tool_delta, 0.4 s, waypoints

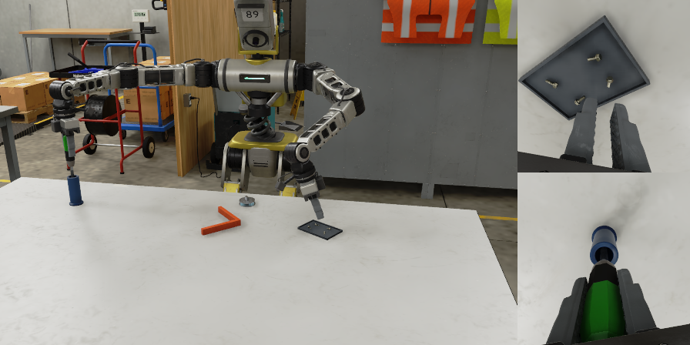R -642 509 1681, 0 100 0, 64 0 -77, 27. L 181 651 1473, 34 94 -2, 4 0 100, 15. Base. Camera 697, 0 33 94, 100 1 0

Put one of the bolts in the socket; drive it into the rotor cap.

R506504444500500500473 L500500500 B500500500
